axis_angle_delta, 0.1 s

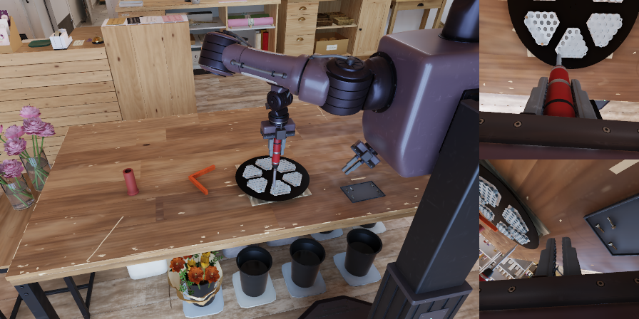R 431 -55 846, 0 70 -72, -52 -61 -60, 8. L 419 247 985, 0 0 -100, -1 -100 0, 29. Base. Camera -520 563 1644, 80 -16 -58, -20 -98 -1

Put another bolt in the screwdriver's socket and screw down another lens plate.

right position: -0.2 -0.3 -0.4; rotation: -0.31 0.63 -0.71 18.9; gripper: 0.9
left position: 0.0 -0.1 0.1; rotation: 0.60 -0.73 0.31 0.2; gripper: 0.0
base: 0.0 0.0 0.0
